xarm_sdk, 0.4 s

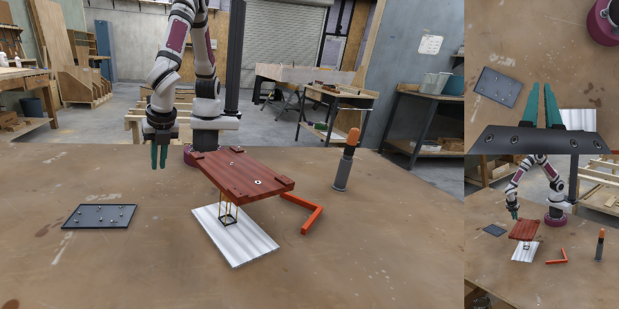R 291 -143 116, -30 -12 -95, -30 95 -3, 10. Camera 910 -54 407, -91 16 -38, 15 99 7
arm.set_servo_cartesian([290.6, -142.6, 116.5, -178.3, -18.7, -163.3])
arm.set_gripper_position(106)

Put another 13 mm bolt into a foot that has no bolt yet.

arm.set_servo_cartesian([313.9, -227.8, 78.3, -179.0, -3.9, -180.4])
